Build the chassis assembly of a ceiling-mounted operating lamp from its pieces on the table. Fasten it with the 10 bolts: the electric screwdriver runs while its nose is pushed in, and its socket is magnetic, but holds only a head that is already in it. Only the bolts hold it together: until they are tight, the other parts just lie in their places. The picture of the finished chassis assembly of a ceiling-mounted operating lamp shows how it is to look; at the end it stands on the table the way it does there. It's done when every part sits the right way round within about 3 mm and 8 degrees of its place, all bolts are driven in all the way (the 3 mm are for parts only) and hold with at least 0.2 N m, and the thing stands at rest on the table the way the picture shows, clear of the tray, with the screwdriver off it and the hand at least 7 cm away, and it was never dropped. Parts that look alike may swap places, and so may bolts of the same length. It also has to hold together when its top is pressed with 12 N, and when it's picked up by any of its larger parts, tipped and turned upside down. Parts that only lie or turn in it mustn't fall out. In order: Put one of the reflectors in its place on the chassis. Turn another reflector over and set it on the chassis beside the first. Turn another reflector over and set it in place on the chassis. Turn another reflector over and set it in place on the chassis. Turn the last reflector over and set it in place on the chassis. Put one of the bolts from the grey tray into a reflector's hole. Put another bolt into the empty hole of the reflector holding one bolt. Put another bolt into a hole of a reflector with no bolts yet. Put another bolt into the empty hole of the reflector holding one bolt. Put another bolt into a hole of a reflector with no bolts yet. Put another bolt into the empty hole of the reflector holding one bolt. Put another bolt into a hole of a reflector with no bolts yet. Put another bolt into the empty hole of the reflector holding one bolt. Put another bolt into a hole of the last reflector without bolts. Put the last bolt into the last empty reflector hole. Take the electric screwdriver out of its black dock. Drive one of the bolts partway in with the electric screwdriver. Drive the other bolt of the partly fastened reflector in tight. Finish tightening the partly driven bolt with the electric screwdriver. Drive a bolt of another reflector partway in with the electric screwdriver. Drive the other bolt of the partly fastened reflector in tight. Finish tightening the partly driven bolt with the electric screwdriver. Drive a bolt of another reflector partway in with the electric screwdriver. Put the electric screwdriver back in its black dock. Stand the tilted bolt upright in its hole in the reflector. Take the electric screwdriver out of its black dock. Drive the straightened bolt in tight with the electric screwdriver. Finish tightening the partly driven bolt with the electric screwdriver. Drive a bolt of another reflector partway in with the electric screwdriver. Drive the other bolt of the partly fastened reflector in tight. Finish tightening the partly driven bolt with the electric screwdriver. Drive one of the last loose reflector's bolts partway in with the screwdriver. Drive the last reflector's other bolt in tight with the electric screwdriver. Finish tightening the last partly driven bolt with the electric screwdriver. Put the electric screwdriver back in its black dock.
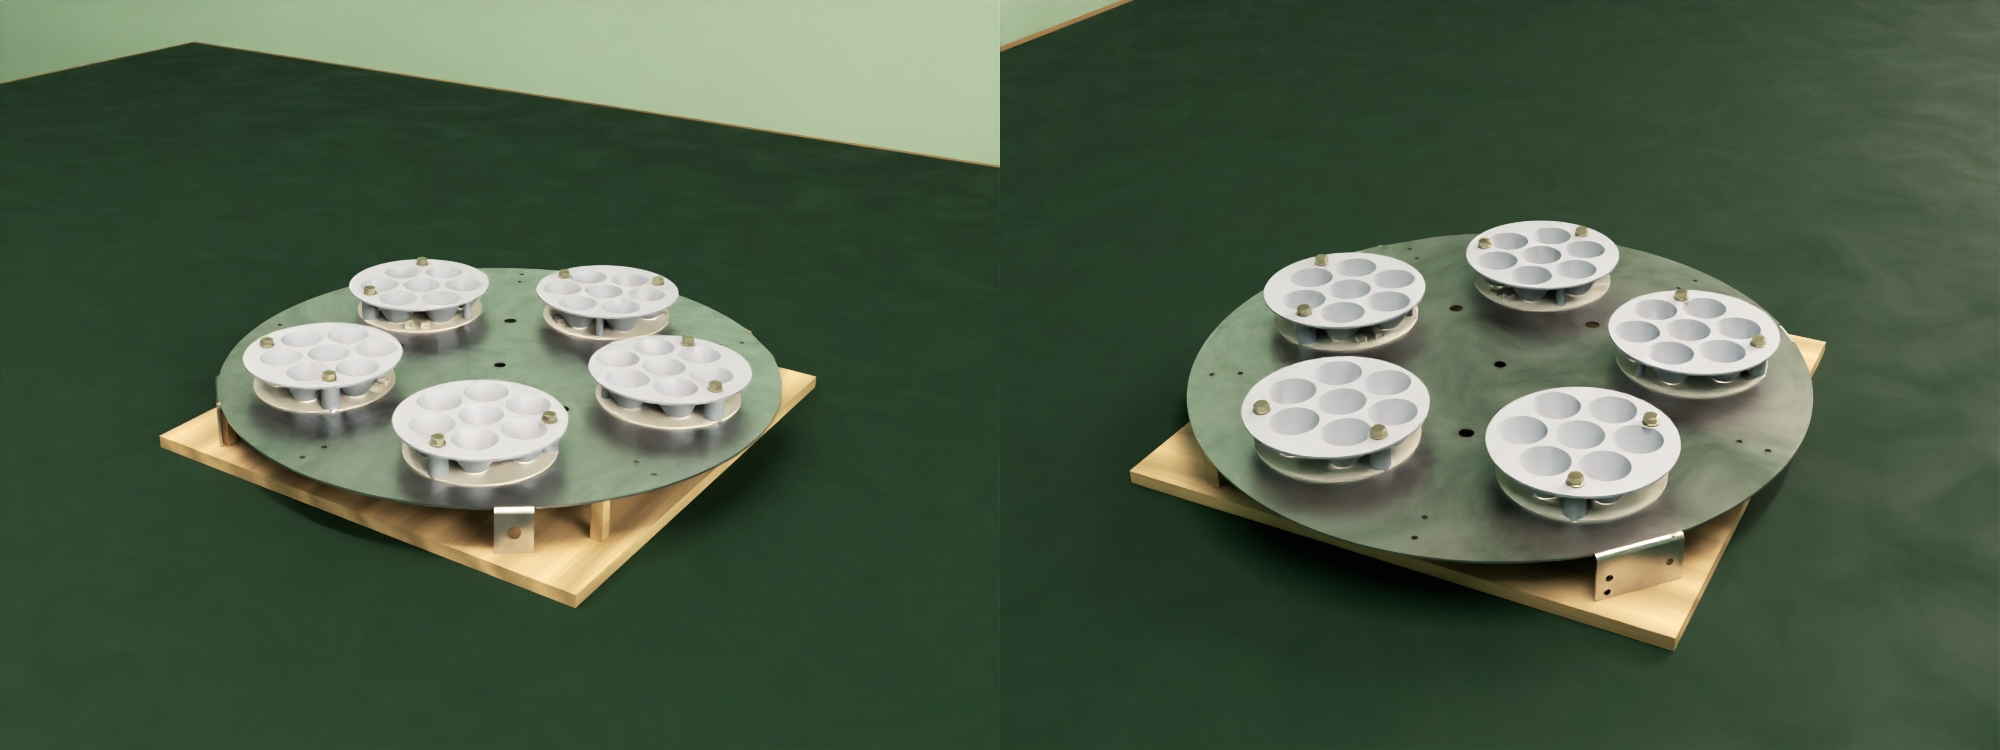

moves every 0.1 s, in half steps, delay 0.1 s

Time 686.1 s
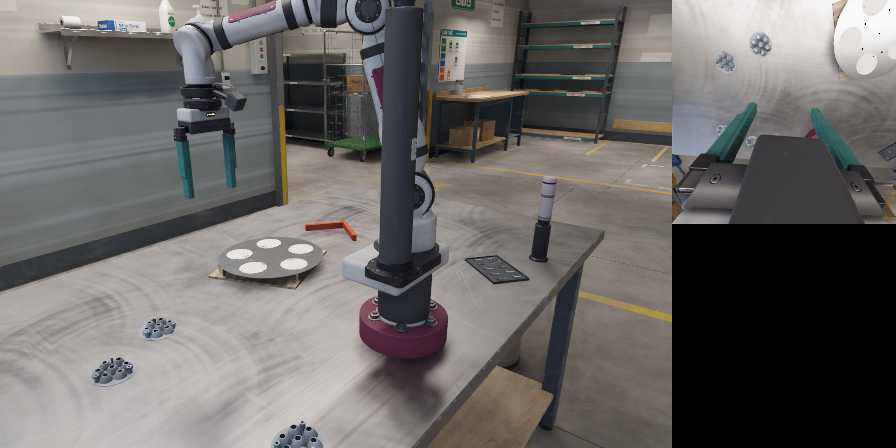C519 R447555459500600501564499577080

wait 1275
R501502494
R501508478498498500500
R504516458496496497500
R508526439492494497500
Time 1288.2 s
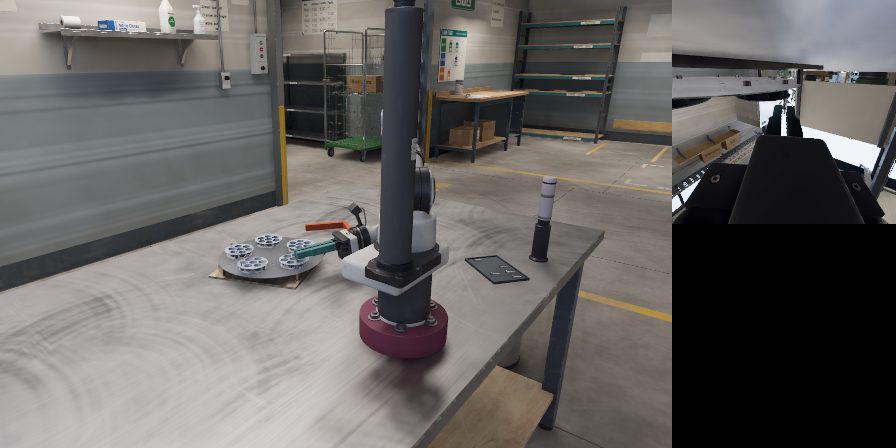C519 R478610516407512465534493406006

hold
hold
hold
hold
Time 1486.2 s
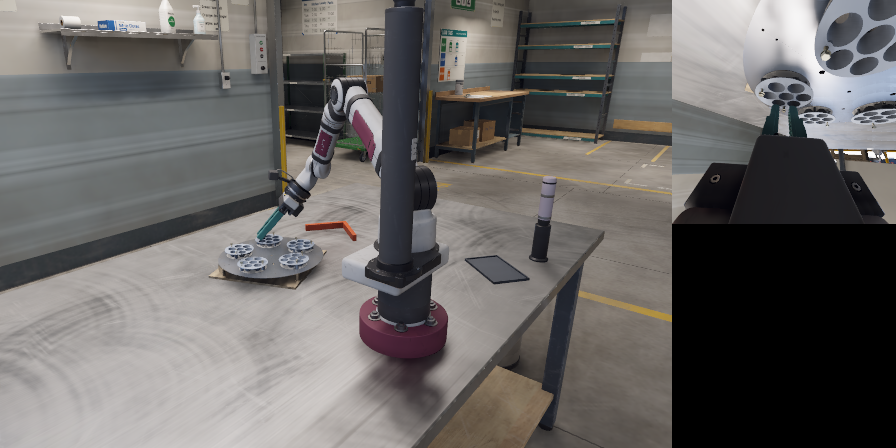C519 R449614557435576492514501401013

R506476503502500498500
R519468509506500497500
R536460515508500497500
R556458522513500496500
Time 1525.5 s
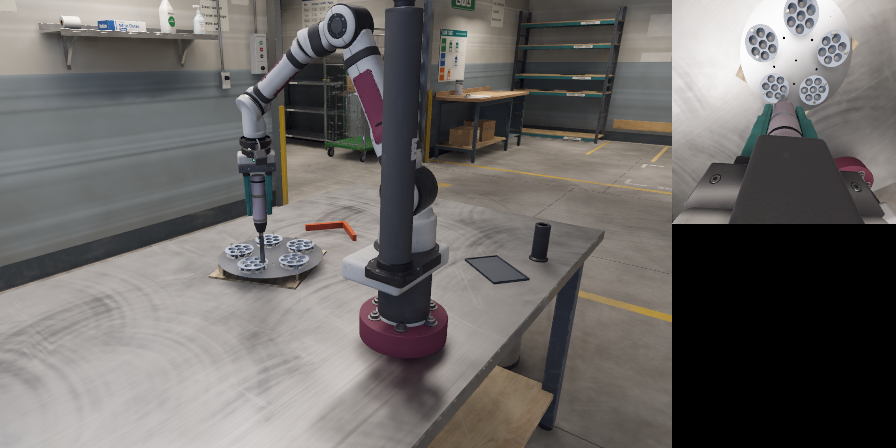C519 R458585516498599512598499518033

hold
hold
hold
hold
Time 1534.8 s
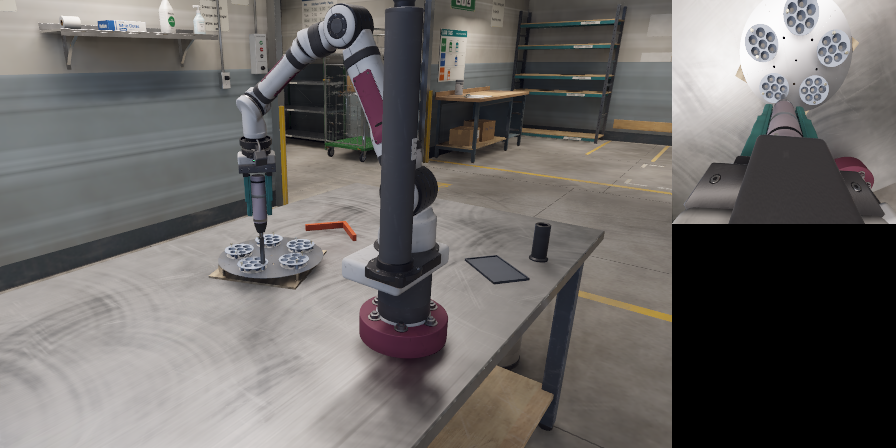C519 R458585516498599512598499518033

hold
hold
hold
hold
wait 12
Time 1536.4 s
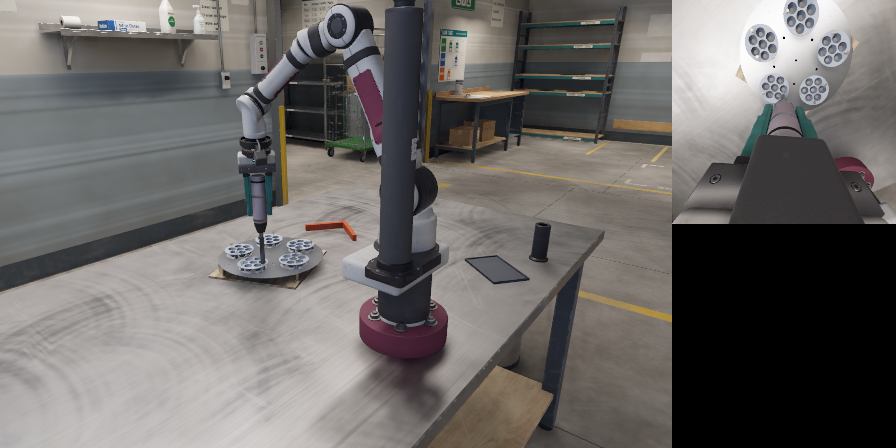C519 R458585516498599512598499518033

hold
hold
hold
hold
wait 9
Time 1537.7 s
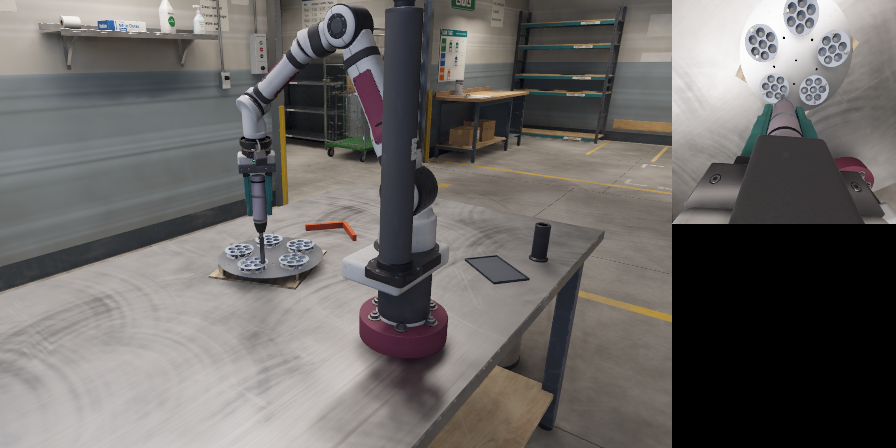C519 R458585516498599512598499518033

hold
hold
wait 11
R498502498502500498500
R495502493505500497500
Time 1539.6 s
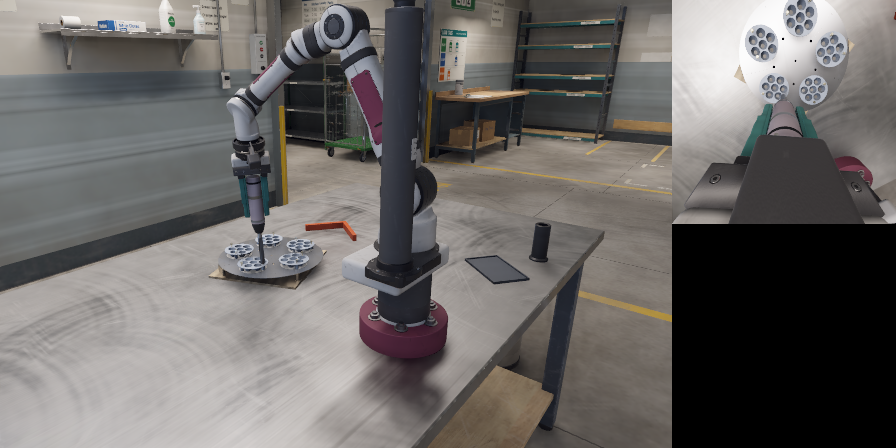C519 R456585514503598518598494518033

R488506486512500489500
R488504486511500491500
R488506486511498491500
R488506486511498491500
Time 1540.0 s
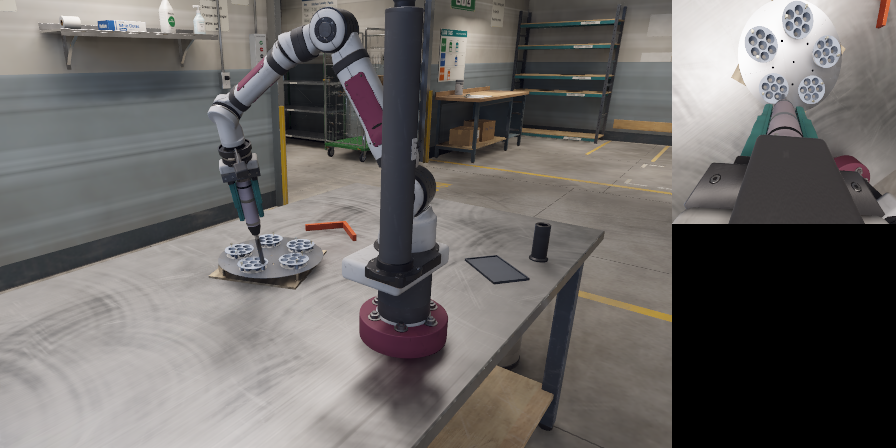C519 R454585511511595528597484517033

R488506486511500491500
R488508486509500491500
R489506488509500493500
R493506491507500495500
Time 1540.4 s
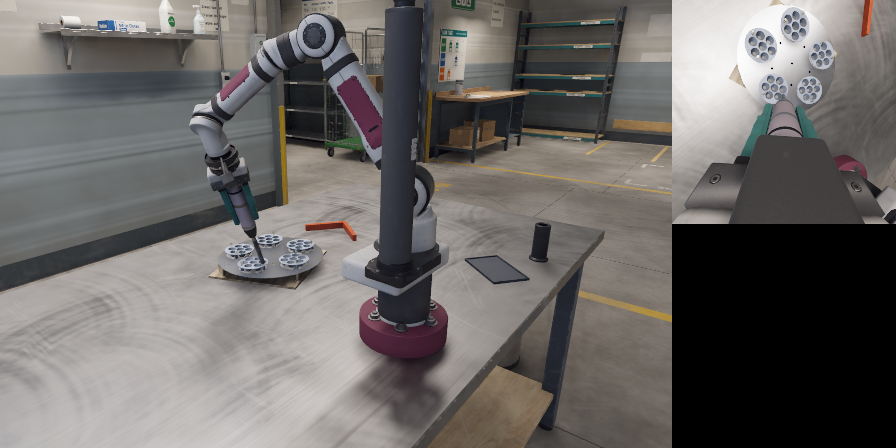C519 R451586508519591537595474515033

R497502495505500497500
R498498500
R500492500
R500486500
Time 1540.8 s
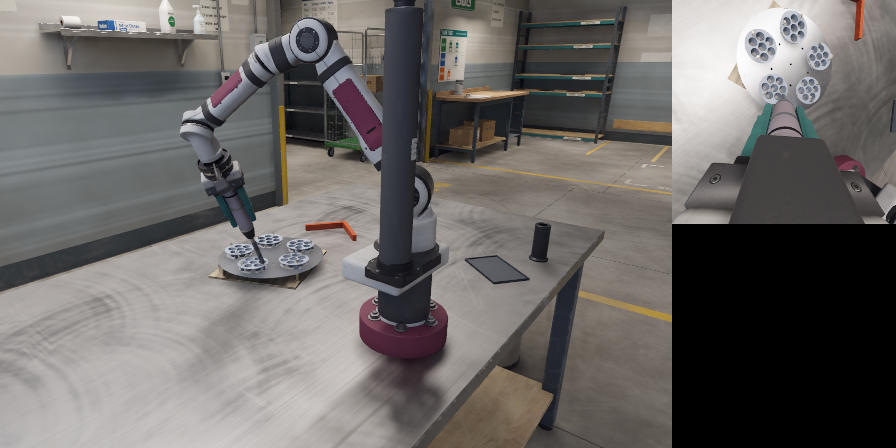C519 R450586507522589541595471514033

R500484500
R502484502498500502500
R499484506493500505500
R494484511489500509500
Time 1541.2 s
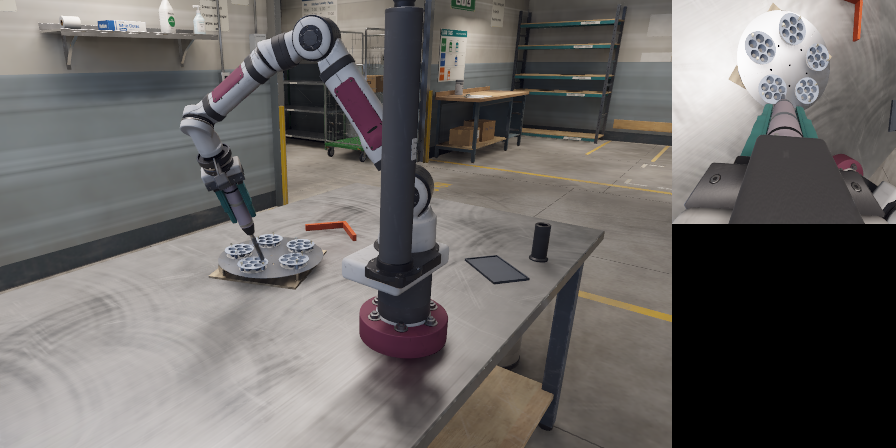C519 R451584507521589540595472514033

R488486516484500514500
R485490520479500517500
R483492524477500519500
R483492524477500521500
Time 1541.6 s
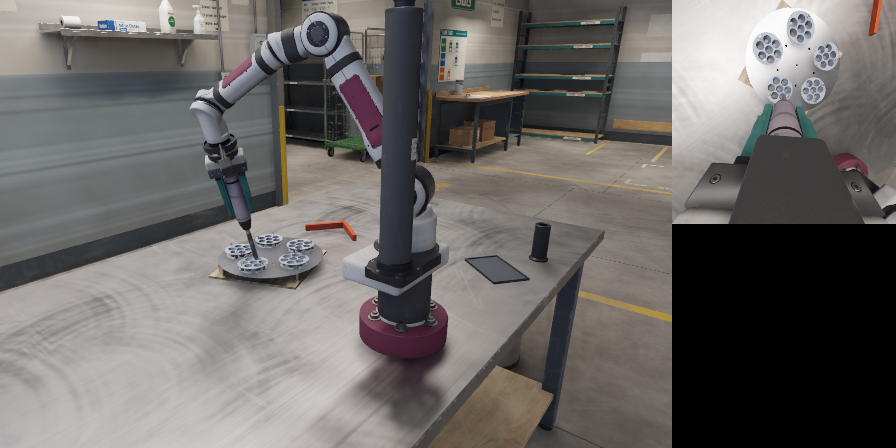C519 R448581510512595529597482517033

R485494522481500520500
R490498517488500515500
R495500509493500507500
R497498504
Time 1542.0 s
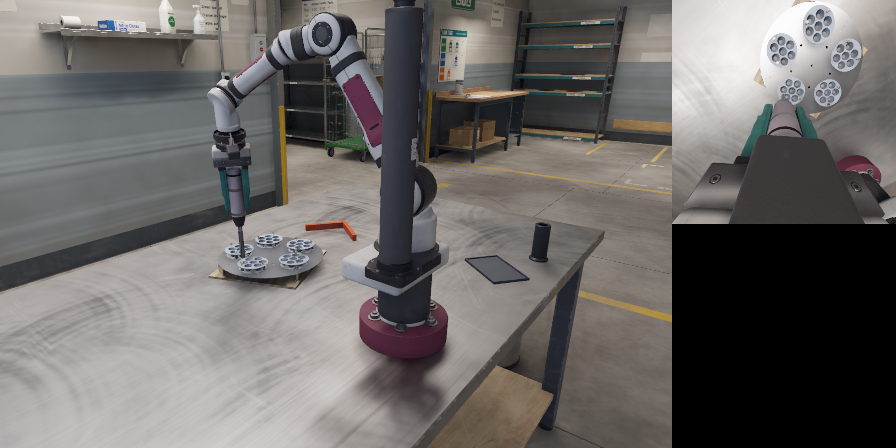C519 R445581514499599514598498518033

hold
hold
hold
hold
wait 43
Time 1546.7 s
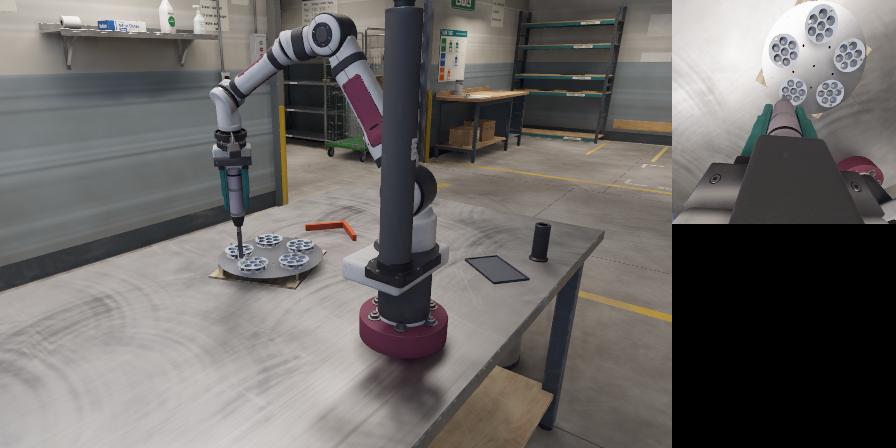C519 R445581515499599513598499518033

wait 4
R500500498
R501504494
R501506492
R501506496
R500506498
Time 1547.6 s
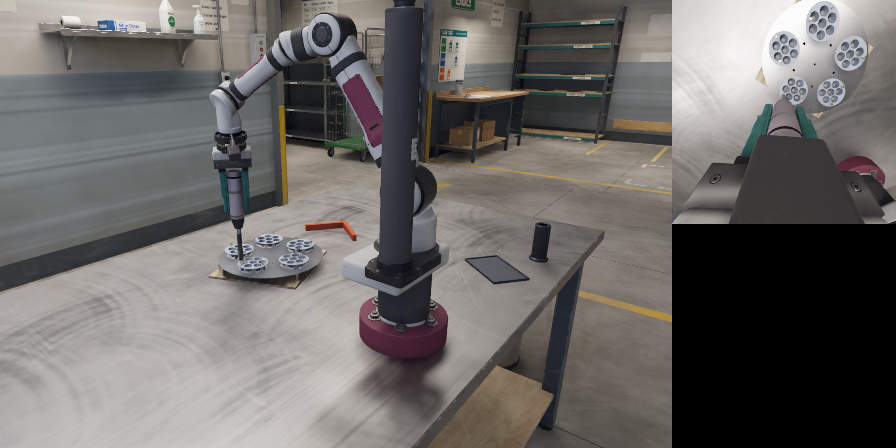C519 R445582514498599513598499518033

R500506500
R500504500
hold
hold
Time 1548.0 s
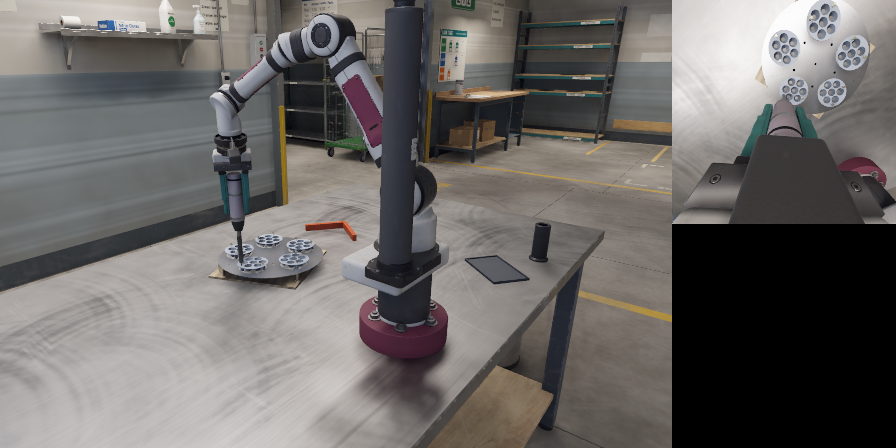C519 R445583514499599513598499518033

hold
hold
hold
hold
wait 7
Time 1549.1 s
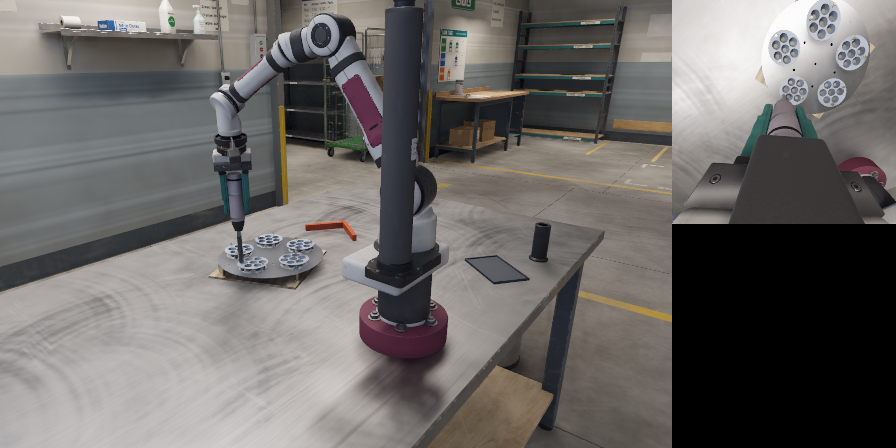C519 R445583514499599513598499518033

hold
hold
hold
hold
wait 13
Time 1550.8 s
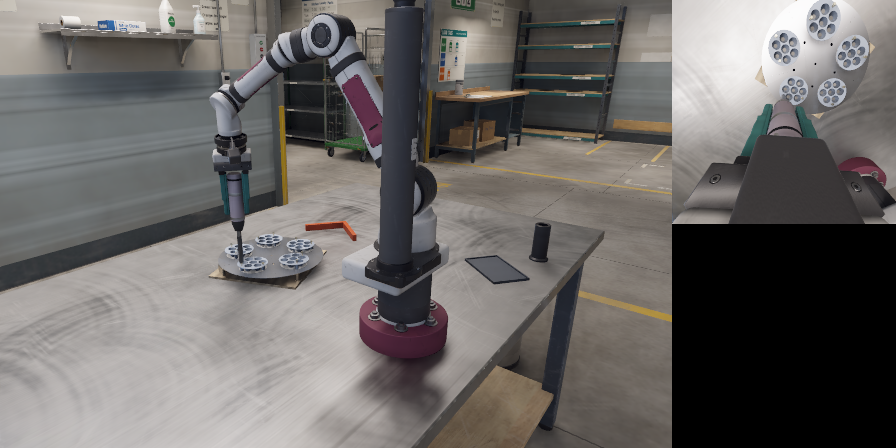C519 R445583514499599513598499518033

hold
hold
hold
hold
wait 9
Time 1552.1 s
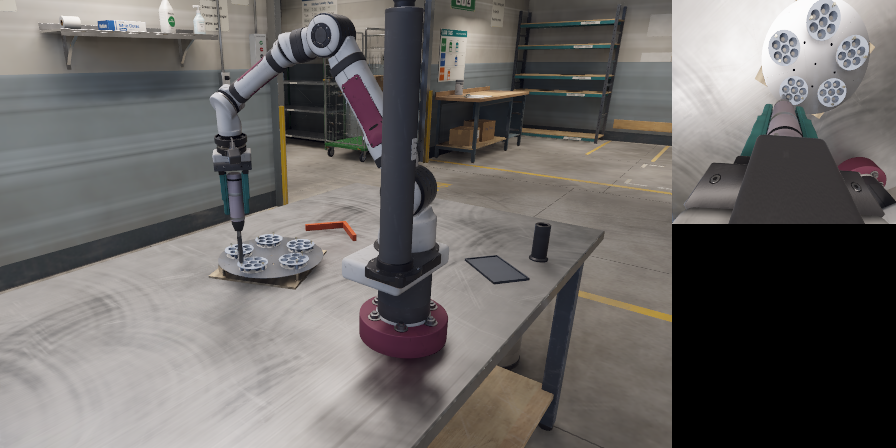C519 R445583514499599513598499518033

hold
hold
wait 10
R500500502
hold
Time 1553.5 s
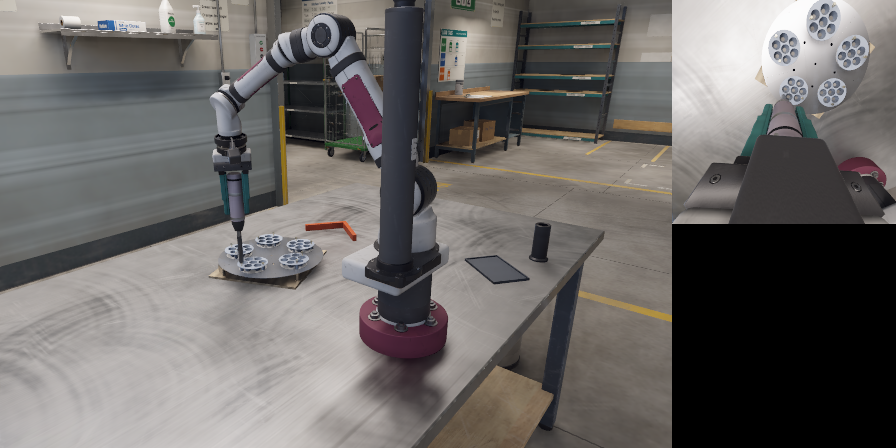C519 R445583514499599513598499518033

hold
hold
R500500500
hold
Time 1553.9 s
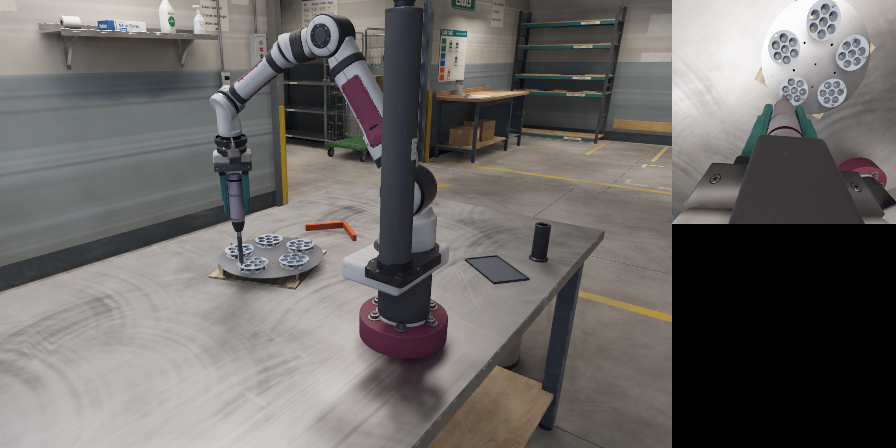C519 R445583514499599513598499518033

R500500500
hold
hold
hold
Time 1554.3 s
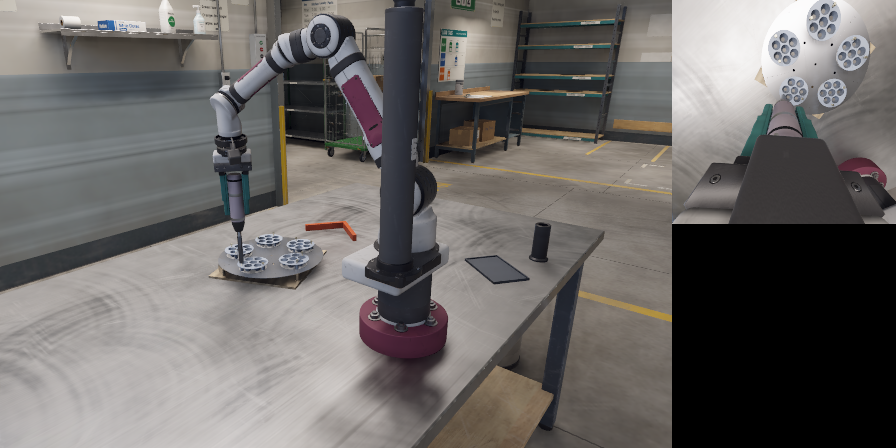C519 R445584514499599513598499518033

hold
hold
hold
hold
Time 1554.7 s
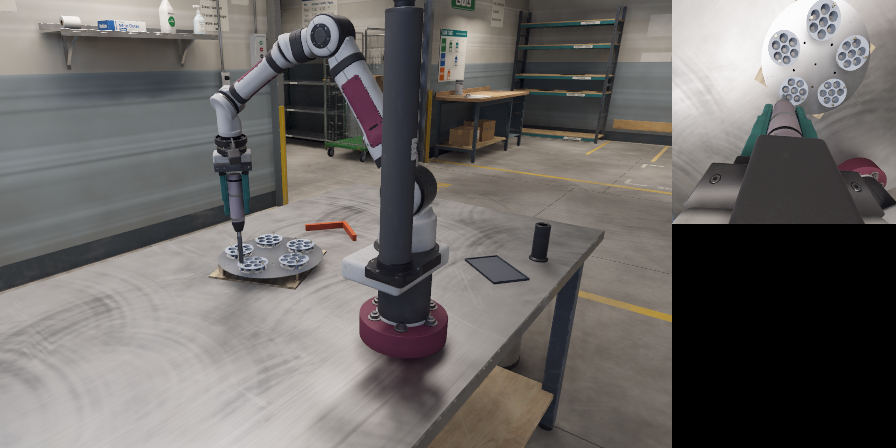C519 R445584514499599513598499518033

hold
hold
hold
hold
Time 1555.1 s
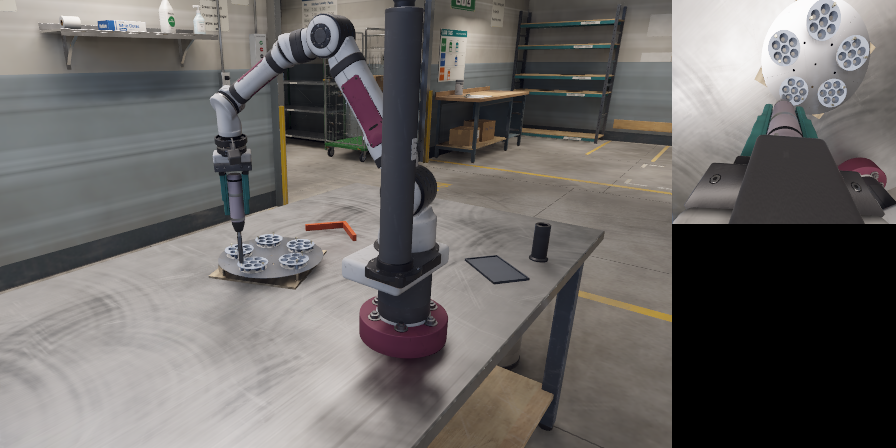C519 R445584514499599513598499518033

hold
hold
hold
hold
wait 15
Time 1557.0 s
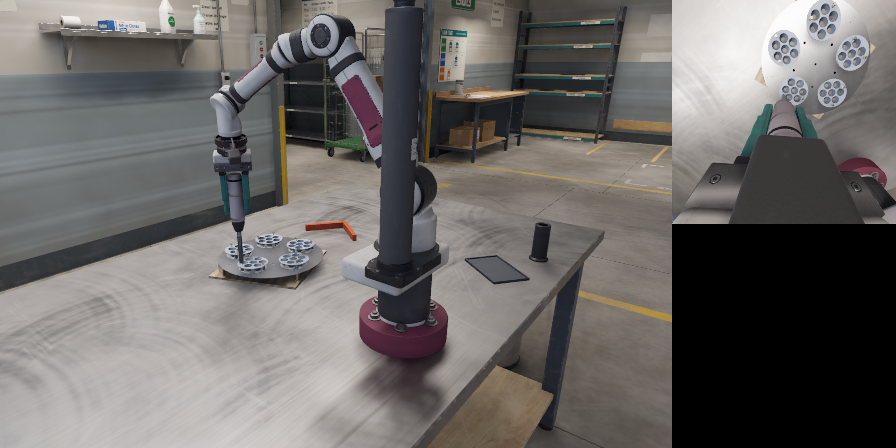C519 R445584514499599513598499518033

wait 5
R500502500
R500504500
R500508500
R500510500
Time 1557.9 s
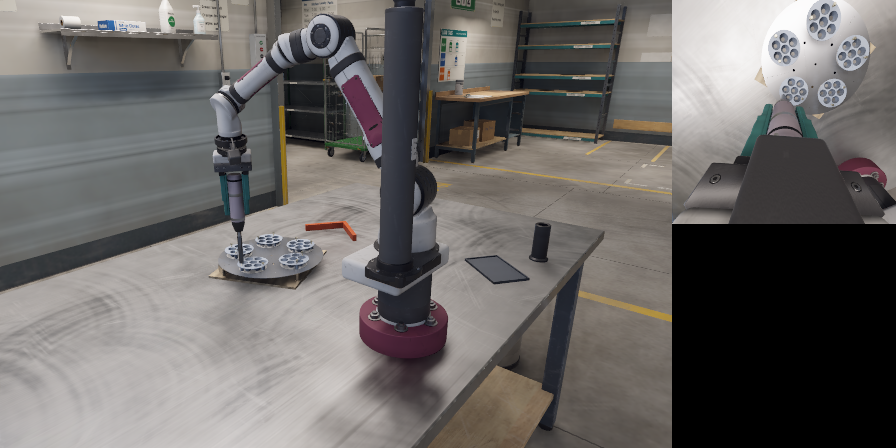C519 R445584514499599513598499518033

hold
R500506500
R500506500
hold
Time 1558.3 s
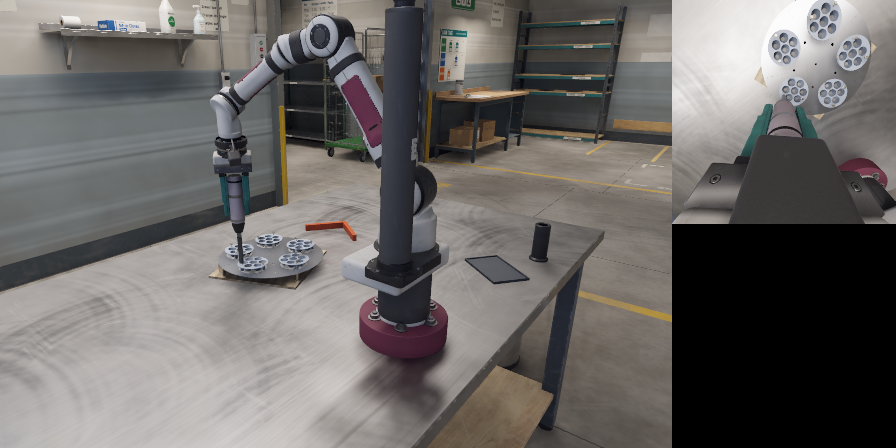C519 R445584514499599513598499518033

hold
R500506500
hold
R500506500
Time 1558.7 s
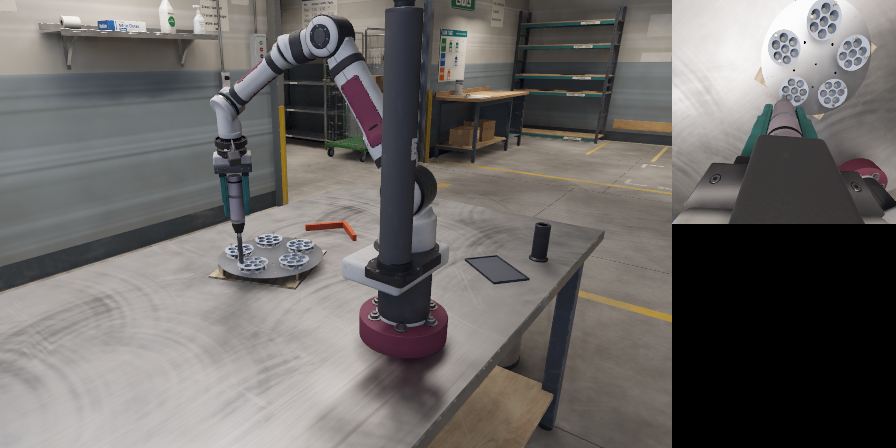C519 R445584514499599513598499518033

hold
R500506500
hold
R500506500
